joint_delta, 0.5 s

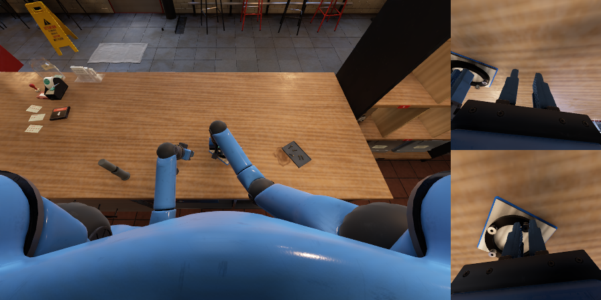R joints -30 22 72 0 -94 30, 504 33 45, 0 0 -100, 0 100 0, 15. L joints 3 -7 110 11 -78 -23, 485 195 75, 43 -16 -89, 34 94 0, 28. Torso joints 699. Base. Head 0 62. Camera 95 0 846, 47 0 -88, 0 -100 0

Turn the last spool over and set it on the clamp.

R500501486500514500495 B500500500 E500500
